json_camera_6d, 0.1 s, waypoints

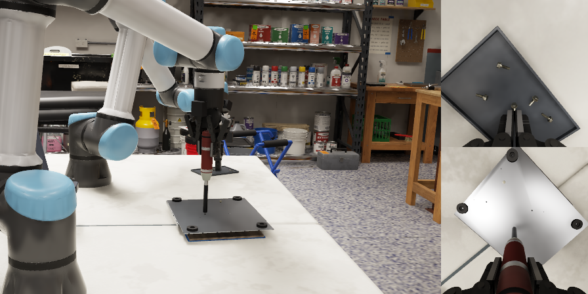R -33 -2 1424, -3 98 20, 84 14 -52, 32. L -8 62 2027, 1 98 19, 11 -19 98, 2. Camera 485, 4 -98 -19
{"right": {"position": [-0.033, -0.002, 1.424], "rotation": [0.535, -0.151, 0.832, 0.844, 0.136, -0.518], "gripper": 0.032}, "left": {"position": [-0.008, 0.062, 2.027], "rotation": [-0.994, -0.011, 0.112, 0.112, -0.190, 0.975], "gripper": 0.002}}

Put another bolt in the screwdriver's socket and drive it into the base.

{"right": {"position": [-0.035, 0.004, 1.425], "rotation": [0.534, -0.145, 0.833, 0.844, 0.134, -0.519], "gripper": 0.022}, "left": {"position": [-0.008, 0.062, 2.027], "rotation": [-0.994, -0.011, 0.112, 0.112, -0.190, 0.975], "gripper": 0.000}}
